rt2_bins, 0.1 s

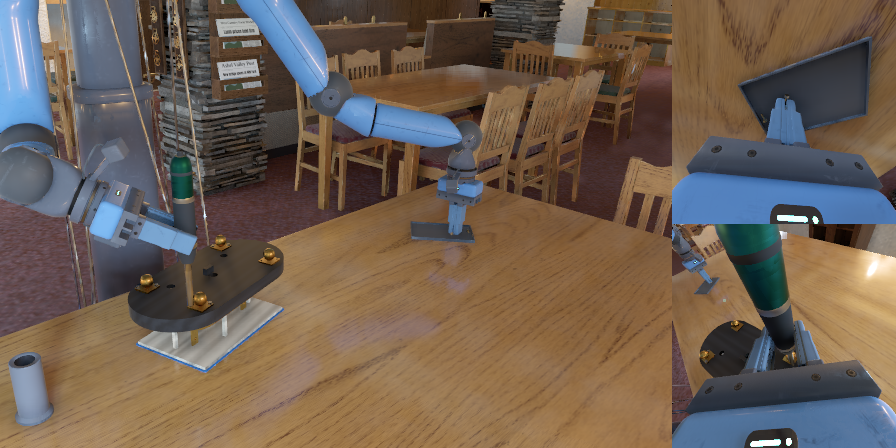R 528 -102 217, 38 81 -44, 91 -42 0, 30. L 377 633 15, 1 0 -100, -94 -33 -1, 2. Base. Camera 1291 -404 573, -74 55 -38, 58 81 3

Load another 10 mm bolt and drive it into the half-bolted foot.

0 128 128 129 128 128 128 255 128 128 128 128 128 128 255 128 128 128
